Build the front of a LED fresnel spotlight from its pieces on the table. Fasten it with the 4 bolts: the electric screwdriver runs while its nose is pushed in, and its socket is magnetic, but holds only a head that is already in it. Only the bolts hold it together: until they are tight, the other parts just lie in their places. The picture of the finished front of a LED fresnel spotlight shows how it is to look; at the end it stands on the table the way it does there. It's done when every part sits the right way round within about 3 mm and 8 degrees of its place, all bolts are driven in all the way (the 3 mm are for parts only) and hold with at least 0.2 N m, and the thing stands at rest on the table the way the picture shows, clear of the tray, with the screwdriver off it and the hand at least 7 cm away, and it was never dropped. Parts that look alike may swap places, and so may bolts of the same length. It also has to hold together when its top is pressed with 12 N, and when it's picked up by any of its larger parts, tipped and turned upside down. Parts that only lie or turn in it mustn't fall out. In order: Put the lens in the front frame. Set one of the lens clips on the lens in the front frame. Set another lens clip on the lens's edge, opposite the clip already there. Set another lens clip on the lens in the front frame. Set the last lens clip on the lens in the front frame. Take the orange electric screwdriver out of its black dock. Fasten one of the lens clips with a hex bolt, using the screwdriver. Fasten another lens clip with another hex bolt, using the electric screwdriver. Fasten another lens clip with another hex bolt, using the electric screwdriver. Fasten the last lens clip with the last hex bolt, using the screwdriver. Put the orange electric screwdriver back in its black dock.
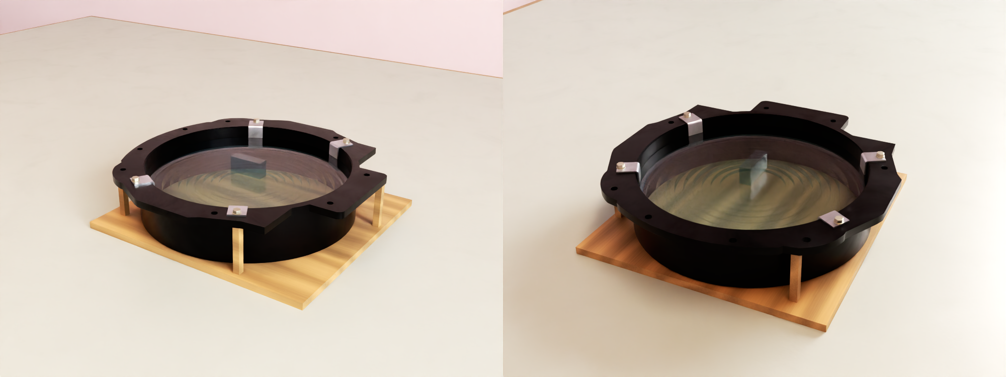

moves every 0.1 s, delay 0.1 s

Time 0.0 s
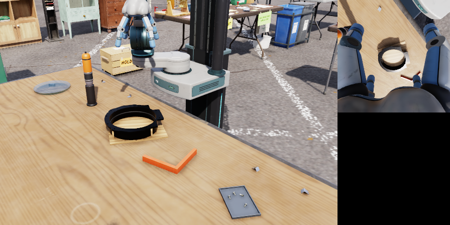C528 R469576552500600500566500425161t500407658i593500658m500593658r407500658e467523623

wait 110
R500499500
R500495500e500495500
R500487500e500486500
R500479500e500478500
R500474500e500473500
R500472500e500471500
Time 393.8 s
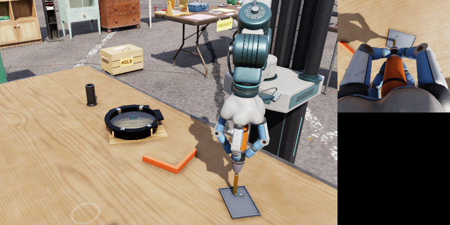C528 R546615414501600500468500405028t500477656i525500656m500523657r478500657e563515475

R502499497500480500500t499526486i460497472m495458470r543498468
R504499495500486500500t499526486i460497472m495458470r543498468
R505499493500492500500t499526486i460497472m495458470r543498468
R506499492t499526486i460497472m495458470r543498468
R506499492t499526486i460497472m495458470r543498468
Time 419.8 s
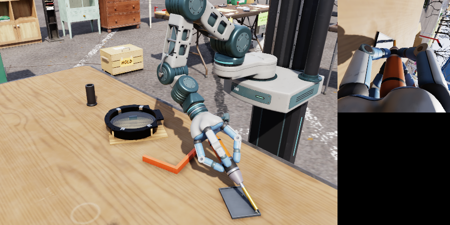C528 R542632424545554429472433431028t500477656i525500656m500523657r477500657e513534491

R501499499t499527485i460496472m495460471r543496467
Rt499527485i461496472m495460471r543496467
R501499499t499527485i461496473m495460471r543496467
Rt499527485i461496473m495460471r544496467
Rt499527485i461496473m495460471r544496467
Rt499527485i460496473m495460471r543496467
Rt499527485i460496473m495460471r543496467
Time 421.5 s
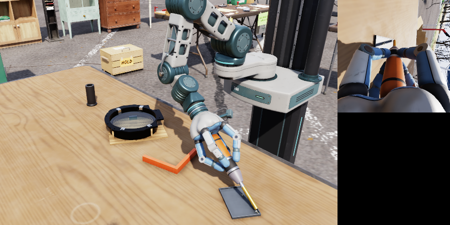C528 R542632424544554429455445430028t500477656i525500656m500523657r477500657e513534491

R500500499t499527485i461496472m495460471r544496466
R501499499t499527485i461496472m495460471r544496466
Rt499527485i461496473m495460471r543496467
Rt499527485i461496472m495460471r543496467
Rt499527485i461496473m495460472r543496467
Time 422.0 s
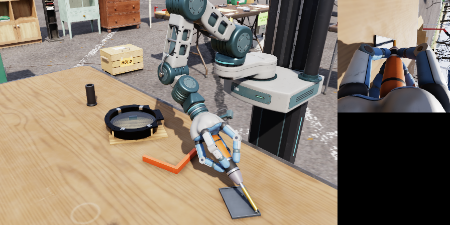C528 R542632423544554429454445430028t500477656i525500656m500523657r477500657e513534490

Rt499527485i461496473m495460472r544496467
Rt499527485i461496473m495460472r544496467
Rt499527485i461496473m495460472r543496467
R501499499t499527485i461496473m495460472r543496467
R501498499t499527485i461496473m495460472r544496467
R501497499t499527485i461496473m495460472r544496467
R499498501t499527485i461496473m495460472r543496467
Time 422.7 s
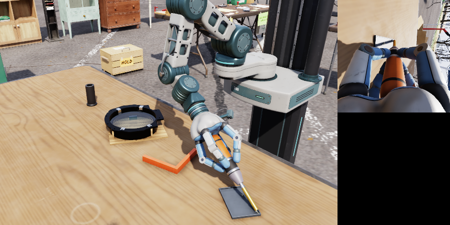C528 R542631423544554429454445430028t500477656i525500656m500523657r477500657e514533490

R498499503502502496500t499527485i461496473m495460472r543496467
R498499503507508488500t499527485i461496473m495460472r544496467
R499500502508511486500t499527485i461496473m495460472r544496466
R501501500505506492500t499527485i461496473m495460472r544496467
R501501499t499527485i461496473m495460472r543496467
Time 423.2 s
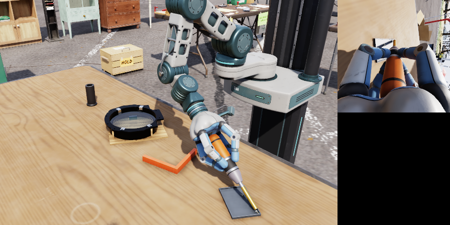C528 R541632424544554429440459431028t500477656i525500656m500523657r477500657e513533491

R501501499500500500500t499527485i461496473m495460472r543496467
R501501499t499527485i461496473m495460472r544496467
R502500499t499527485i461496473m495460472r544496466
R502499498500500500500t499527485i461496473m495460472r544496467
Rt499527485i461496473m495460472r543496467
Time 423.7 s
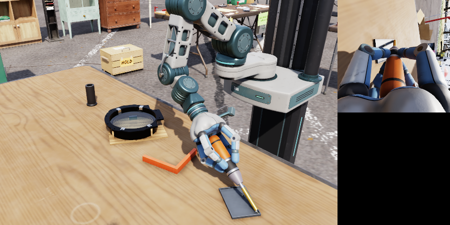C528 R542632424544554429439460431028t500477656i525500656m500523657r477500657e513534490

Rt499526485i461496473m495460472r543496467
Rt499527485i461496473m495460472r543496467
Rt499527485i461496473m495460472r543496467
Rt499527485i461496473m495460472r543496467
R501499499t499527485i461496473m495460472r543496467
R502498499t499527485i461496473m495460472r543496467
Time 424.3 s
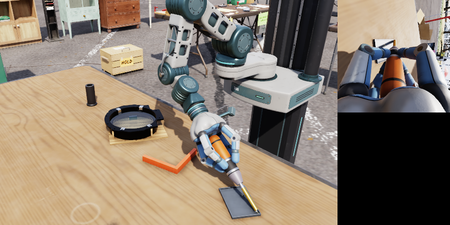C528 R542632424544554429439460432028t500477656i525500656m500523657r477500657e513534490

R502497499t499527485i461496473m495460472r544496467
R500497501t499527485i461496473m495460472r543496467
R499499503501502497500t499527485i461496473m495460472r543496467
R498499504505507490500t499527485i461496473m495460472r543496467
R498500503508511486500t499527485i461496473m495460472r544496466
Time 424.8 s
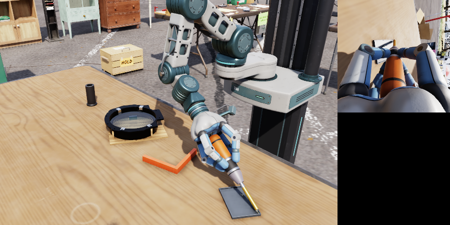C528 R542632424544554429436463432028t500477656i525500656m500523657r477500657e514533490

R500501501506507490500t499527485i461496473m495460472r544496466
R501501499t499527485i461496473m495460472r544496467
R501501498t499527485i461496473m495460472r543496467
Rt499527485i461496473m495460472r543496467
R501499499t499527485i461496473m495460472r544496466
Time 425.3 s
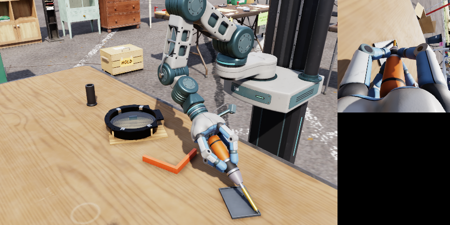C528 R542632424545554429427476436028t500477656i525500656m500523657r477500657e513534490

R501498499t499527485i461496473m495460472r544496466
Rt499527485i461496473m495460472r543496467
Rt499527485i461496473m495460472r543496467
Rt499527485i461496473m495460472r543496467
Rt499527485i461496473m495460472r544496467
Rt499527485i461496473m495460472r544496467
Rt499527485i461496473m495460472r543496467
R501498500t499527485i461496473m495460472r543496467
R501496500t499527485i461496473m495460472r543496467
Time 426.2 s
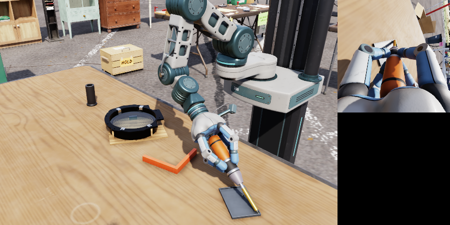C528 R542632424544554429427476436028t500477656i525500656m500523657r477500657e513534490

R500497501t499527485i461496473m495460472r544496467
R499498503t499527485i461496473m495460472r543496467
R498499503498498503500t499527485i461496473m495460472r544496467
R498499502495495507500t499527484i461496473m495460472r544496466
R499500501496495506500t499527484i461496473m495460472r544496466
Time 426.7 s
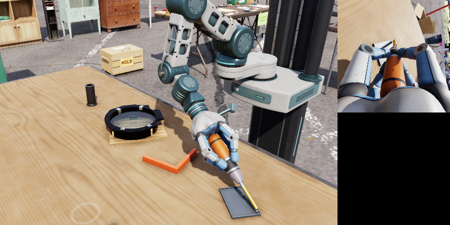C528 R542631424544554429428474435028t500477656i525500656m500523657r477500657e513533491

R499502499t499527485i461496473m495460472r543496467
R500502499t499527485i461496473m495460472r543496467
R501501499t499527485i461496473m495460472r544496467
R501499499t499527484i461496473m495460472r544496466
R501498499t499527484i461496473m495460472r544496466
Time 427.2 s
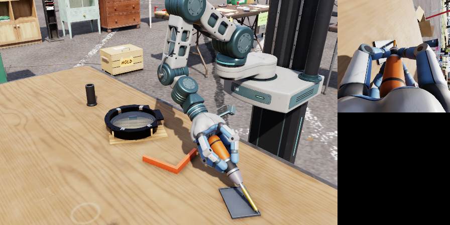C528 R542632424545554429433468433028t500477656i525500656m500523657r477500657e513534490

Rt499527485i461496473m495460472r543496467
Rt499527485i461496473m495460472r543496467
Rt499527485i461496473m495460472r543496467
Rt499527485i461496473m495460472r544496467
Rt499527484i461496473m495460472r544496466
Rt499527485i461496473m495460472r543496467
Rt499527485i461496473m495460472r543496467
R501498499t499527485i461496473m495460472r543496467
Rt499527484i461496473m495460472r544496466
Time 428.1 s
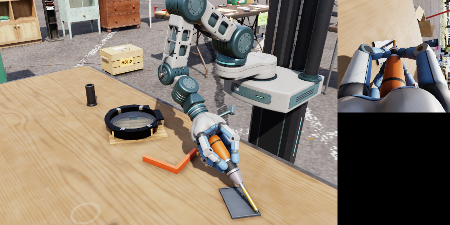C528 R542632424545554429433468433028t500477656i525500656m500523657r477500657e513534490

R501497499t499527485i461496473m495460472r543496467
R501497500500500500500t499527485i461496473m495460472r543496467
R500497502t499527485i461496473m495460472r543496467
R499497503t499527485i461496473m495460472r543496467
R498497504t499527485i461496473m495460472r544496466
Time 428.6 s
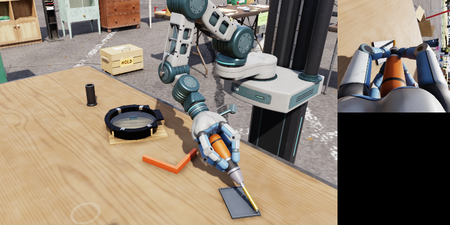C528 R542631424544555429433468433028t500477656i525500656m500523657r477500657e514533490

R497496504t499527485i461496473m495460472r544496466
R498494503t499527485i461496473m495460472r544496466
R499491502t499527485i461496473m495460472r543496467
R499486499504500502500t499527485i461496473m495460472r543496467
R498481497508500505500t499527485i461496473m495460472r544496466
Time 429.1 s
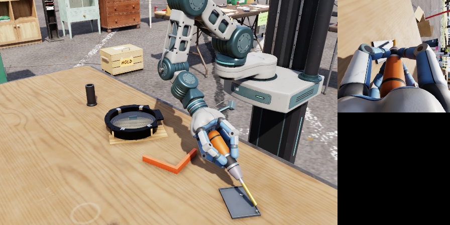C528 R541628425544555429433468433028t500477656i525500656m500523657r477500657e514531492

R500476493513499508500t499527485i461496473m495460472r544496466
R501472489517499510500t499527484i461496473m495460472r544496466
R500471485519500512500t499527485i461496473m495460472r543496467
R500473482520501513500t499527485i461496473m495460472r543496467
R501475481520501513500t499527485i461496473m495460472r544496466
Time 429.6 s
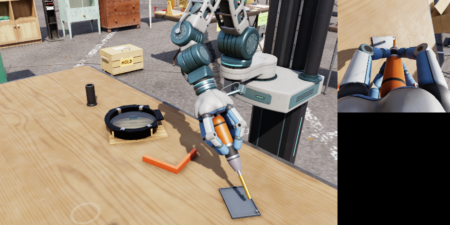C528 R541617421535576446438476425028t500477656i525500656m500523657r477500657e538513494

R501476481520500513500t499527485i461496473m495460472r544496466
R501478481520500513500t499527485i461496473m495460472r544496466
R502481480520500513500t499527485i461496473m495460472r544496466
R504485479519501512500t499527485i461496473m495460472r544496466
R505488480518501511500t499527485i461496473m495460472r544496466
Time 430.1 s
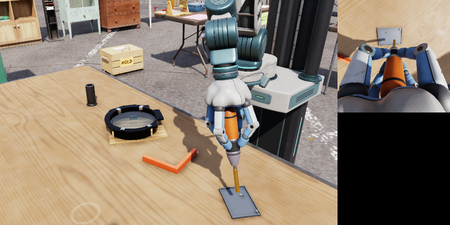C528 R541606411512598482442492419028t500477656i525500656m500523657r477500657e555511486

R504492484514500509500t499527485i461496473m495460472r544496466
R503495489509500506500t499527484i461496473m495460472r544496465
Rt499527484i461496473m495460472r544496465
Rt499527484i461496473m495460472r544496465
R500499500500500501500t499527485i461496473m495460472r544496465
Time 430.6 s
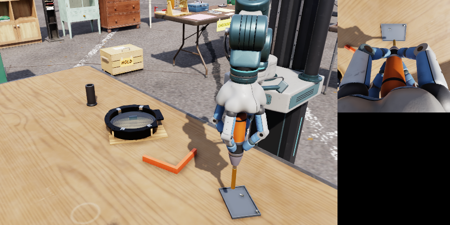C528 R542603406501600500442501419028t500477656i525500656m500523657r478500657e561517472

Rt499527485i461496473m495460472r544496465
Rt499527485i461496473m495460472r544496465
Rt499527485i461496473m495460472r544496465
Rt499527485i461496473m495460472r544496465
Rt499527485i461496473m495460472r544496465
Rt499527485i461496473m495460472r544496465
Rt499527485i461496473m495460472r544496465
Rt499527485i461496473m495460472r544496465
Rt499527485i461496473m495460472r544496465
Rt499527485i461496473m495460472r544496465
Rt499527485i461496473m495460472r544496465
Rt499527485i461496473m495460472r544496465
Rt499527485i461496473m495460472r544496465
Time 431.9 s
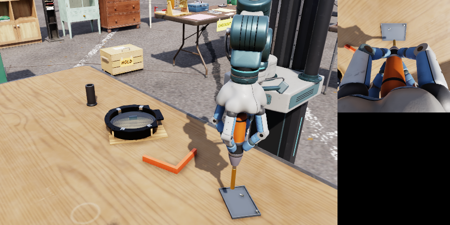C528 R542603406500600500442500418028t500477656i525500656m500523657r478500657e562517472

Rt499527485i461496473m495460472r544496465
Rt499527485i461496473m495460472r544496465
Rt499527485i461496473m495460472r544496465
Rt499527485i461496473m495460472r544496465
Rt499527485i461495473m495460472r544496465
Rt499527485i461495473m495460472r544496465
Rt499527485i461495473m495460472r544496465
Rt499527485i461495473m495460472r544496465
Rt499527484i461495473m495460472r544496465
Rt499527484i461495473m495460472r544496465
Rt499527485i461495473m495460472r544496465
Rt499527485i461495473m495460472r544496465
Rt499527485i461495473m495460472r544496465
Rt499527484i461495473m495460472r544496465
Rt499527484i461495473m495460472r544496465
Rt499527485i461495473m495460472r544496465
Rt499527485i461495473m495460472r544496465
Rt499527485i461495473m495460472r544496465
Rt499527484i461495473m495460472r544496465
Rt499527484i461495473m495460472r544496465
Rt499527485i461495473m495460472r544496465
Rt499527485i461495473m495460472r544496465
Rt499527485i461495474m495460473r544496466
Rt499527484i461495473m495460472r544496465
Rt499527484i461495473m495460472r544496465
Rt499527485i461495473m495460472r544496465
Rt499527485i461495473m495460472r544496465
Rt499527485i461495473m495460472r544496465
Rt499527485i461495473m495460472r544496465
R499500505497500498500t499527485i461495473m495460472r544496465
